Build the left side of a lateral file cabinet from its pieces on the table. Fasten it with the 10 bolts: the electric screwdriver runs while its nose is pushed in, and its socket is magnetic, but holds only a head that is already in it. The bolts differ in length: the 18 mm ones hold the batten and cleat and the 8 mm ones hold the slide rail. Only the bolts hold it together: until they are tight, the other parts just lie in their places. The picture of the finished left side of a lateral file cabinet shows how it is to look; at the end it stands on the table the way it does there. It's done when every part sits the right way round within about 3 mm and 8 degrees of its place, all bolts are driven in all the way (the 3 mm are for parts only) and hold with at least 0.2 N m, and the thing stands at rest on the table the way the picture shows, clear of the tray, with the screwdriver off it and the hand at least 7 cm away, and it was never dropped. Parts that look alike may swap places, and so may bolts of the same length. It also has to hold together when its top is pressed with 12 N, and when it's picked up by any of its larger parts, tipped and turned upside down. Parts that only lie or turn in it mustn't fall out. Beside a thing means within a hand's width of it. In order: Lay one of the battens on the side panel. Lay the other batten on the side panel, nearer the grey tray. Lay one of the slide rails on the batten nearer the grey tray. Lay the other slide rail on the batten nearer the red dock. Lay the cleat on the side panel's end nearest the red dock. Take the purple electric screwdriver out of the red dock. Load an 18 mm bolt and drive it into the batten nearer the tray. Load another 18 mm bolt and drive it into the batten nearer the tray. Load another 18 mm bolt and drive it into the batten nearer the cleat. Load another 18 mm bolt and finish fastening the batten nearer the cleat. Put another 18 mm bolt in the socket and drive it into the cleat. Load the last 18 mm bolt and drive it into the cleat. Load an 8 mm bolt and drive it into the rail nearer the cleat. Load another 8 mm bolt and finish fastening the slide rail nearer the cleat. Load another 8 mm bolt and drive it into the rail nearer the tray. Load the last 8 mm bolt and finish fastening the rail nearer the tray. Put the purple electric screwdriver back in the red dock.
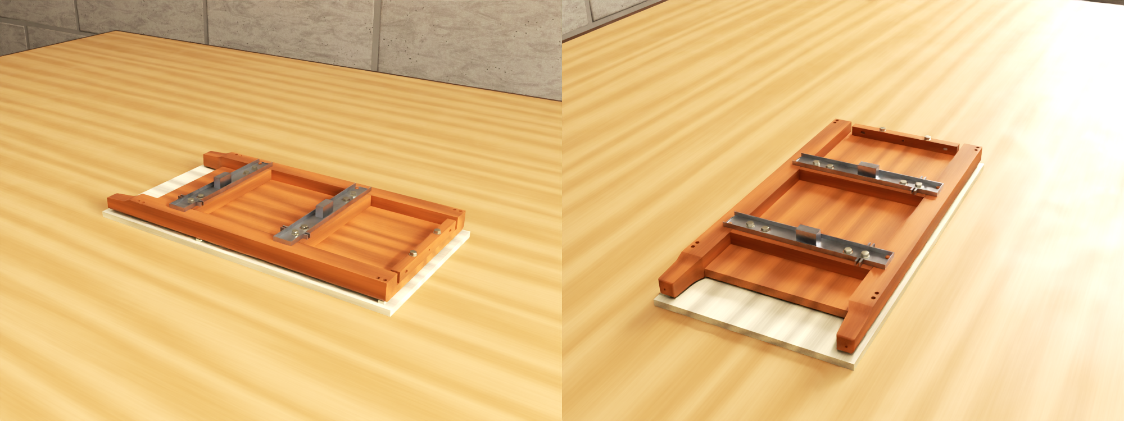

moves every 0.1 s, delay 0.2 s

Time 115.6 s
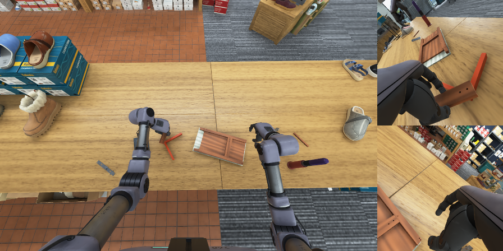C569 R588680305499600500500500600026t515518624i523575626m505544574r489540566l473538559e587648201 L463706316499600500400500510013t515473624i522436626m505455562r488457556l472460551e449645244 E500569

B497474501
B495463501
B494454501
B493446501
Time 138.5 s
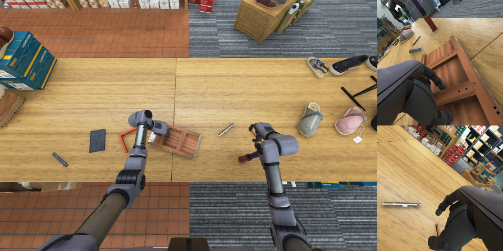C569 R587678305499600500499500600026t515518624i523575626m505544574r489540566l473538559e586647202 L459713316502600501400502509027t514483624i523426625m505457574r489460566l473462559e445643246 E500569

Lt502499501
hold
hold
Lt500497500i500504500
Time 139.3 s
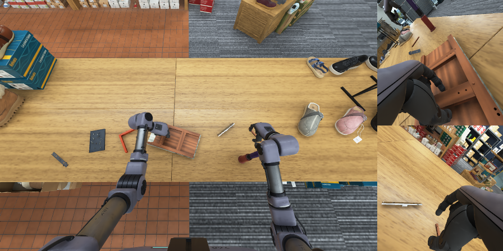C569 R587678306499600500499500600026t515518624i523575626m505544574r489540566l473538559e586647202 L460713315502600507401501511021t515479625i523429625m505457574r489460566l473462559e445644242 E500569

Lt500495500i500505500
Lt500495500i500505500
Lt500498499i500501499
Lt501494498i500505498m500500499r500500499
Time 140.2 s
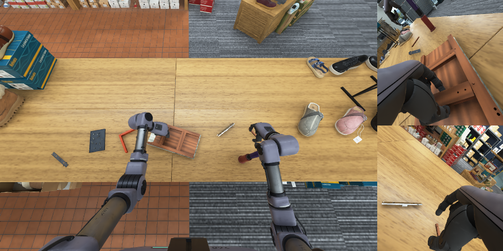C569 R587678306499600500499500600026t515518624i523575626m505544574r489540566l473538559e586647202 L460713315502600507401501511012t515472624i522434625m505457572r489460564l473462557e445644242 E500569

Lm500500497r500500497l500500498
Lm500500497r500499497l500499498
Lt502490498m500500497l500499498
Lm500500497r500499497l500499498
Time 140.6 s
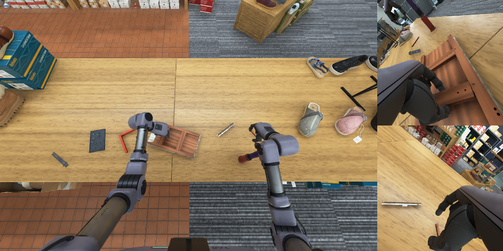C569 R587678306499600500499500600026t515518624i523575626m505544574r489540566l473538559e586647202 L460713315502600507401501511012t514472624i522434625m505457568r489460561l473462554e445644242 E500569

Lm500500497l500499498
Lm500499498r500499498
Ll500499499
Lm500499499r500499499
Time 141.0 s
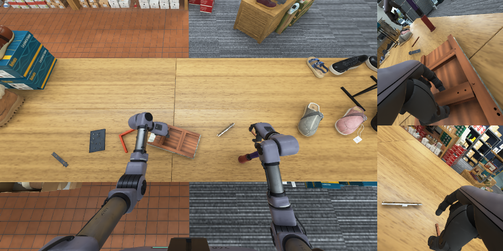C569 R587678306499600500499500600026t515518624i523575626m505544574r489540566l473538559e586647202 L460713315502600507401501511012t514472624i522434625m505457565r488459557l472461552e445644242 E500569

Lt503490498m500499499
hold
hold
hold
hold
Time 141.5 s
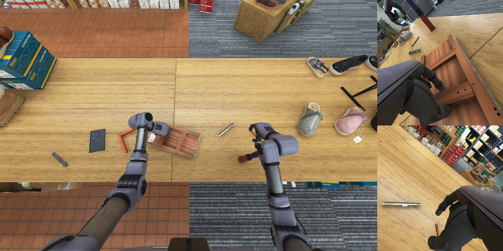C569 R587678306499600500499500600026t515518624i523575626m505544574r489540566l473538559e586647202 L460713315502600507401501511013t515473624i522434625m505455563r488457556l472460551e445644242 E500569

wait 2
Lt501490497
hold
L500499500
L500497500t502490498
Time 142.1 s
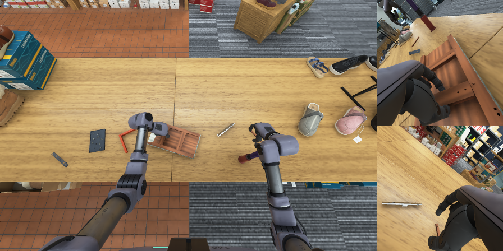C569 R587678306499600500499500600026t515518624i523575626m505544574r489540566l473538559e586647202 L460713315502600507401501511013t515472624i522434625m505455563r488457556l472460551e445644242 E500569

L500496501
L500495501
L500494501
L501493500
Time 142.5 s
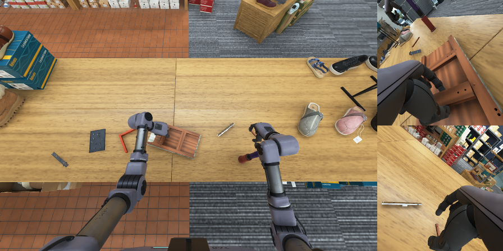C569 R587678306499600500499500600026t515518624i523575626m505544574r489540566l473538559e586647202 L460712315502600507401501511013t515473624i522434625m505455563r488457556l472460551e445644242 E500569

L502489499497498501500
L503487500495496501500
L503491501495495501500
L503495501496496501500
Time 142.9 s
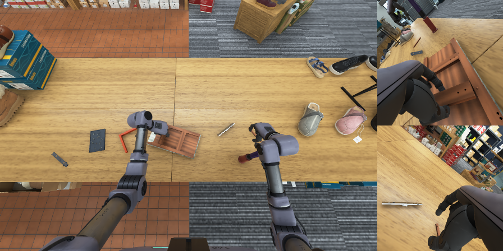C569 R587678305499600500499500600026t515518624i523575626m505544574r489540566l473538559e586647202 L460708315501600504400501509013t515473624i522434625m505455563r488457556l472460551e446645241 E500569

L502498500497498500500
hold
hold
hold
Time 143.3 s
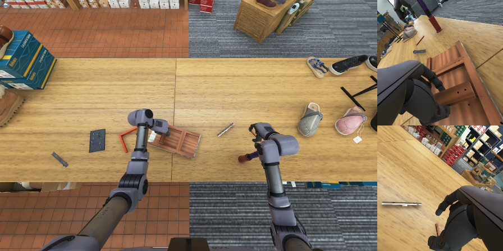C569 R587678306500600500499500600026t515518624i523575626m505544574r489540566l473538559e586647202 L461706315500600499400500504013t515473624i522434625m505455563r488457556l472460551e447644242 E500569

hold
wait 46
Lt503490498
Li499511497
hold
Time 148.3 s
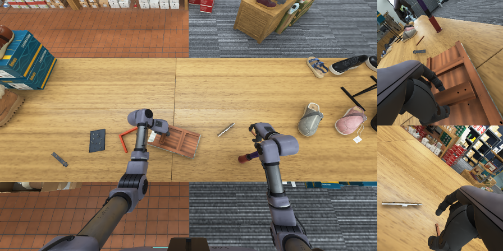C569 R587678306499600500499500600026t515518624i523575626m505544574r489540566l473538559e586647202 L461706315500600499400500504013t515473624i522434625m505455563r488457556l472460551e447644243 E500569

Lt501490497
Lt501489497i499510497
hold
hold
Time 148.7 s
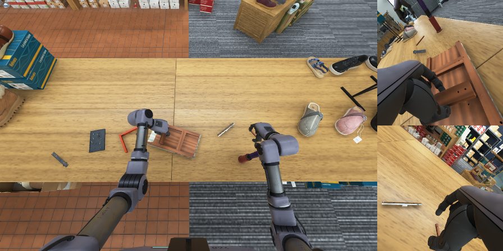C569 R587678306499600500499500600026t515518624i523575626m505544574r489540566l473538559e586647202 L461706315500600499400500504013t515473624i522435625m505455563r488457556l472460551e447644243 E500569

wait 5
L499501500501500500500
L498502500502500500500
L497503500502500500500
L497504500502500500500
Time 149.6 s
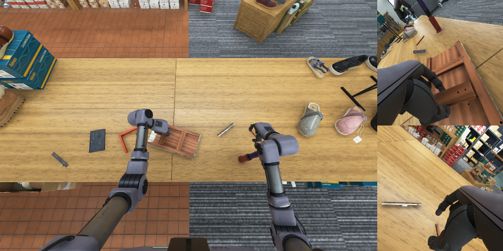C569 R587678306499600500499500600026t515518624i523575626m505544574r489540566l473538559e586647202 L461706315500600500400500504013t515473624i522435625m505455563r488457556l472460551e447644242 E500569

L498504500503501500500
L498504500503501499500
L498503501502500499500
L497503501502500500500
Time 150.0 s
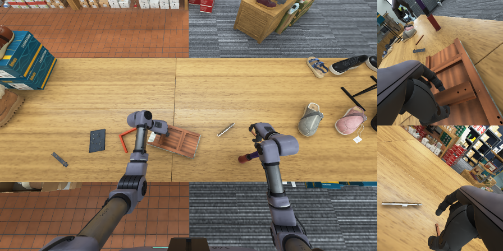C569 R587678306499600500499500600026t515518624i523575626m505544574r489540566l473538559e586647202 L460708315500600503400500505013t515473624i522435625m505455563r488457556l472460551e446645241 E500569

L498504500502500500500
L499505500
L500505500
L500505500
